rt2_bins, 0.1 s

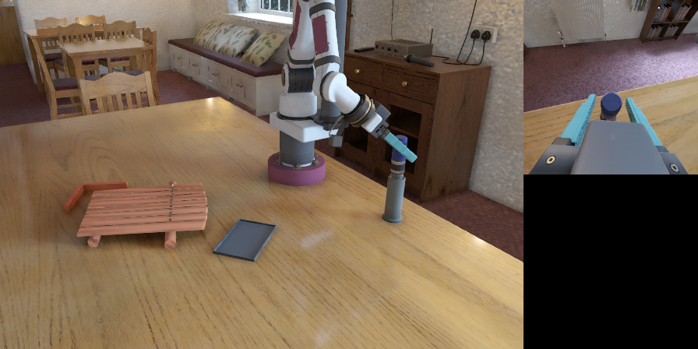R -70 342 175, -71 25 -66, 32 95 0, 56. Camera 664 1038 550, -43 -81 -41, -88 47 -1

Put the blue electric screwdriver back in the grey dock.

0 135 126 130 128 128 128 75
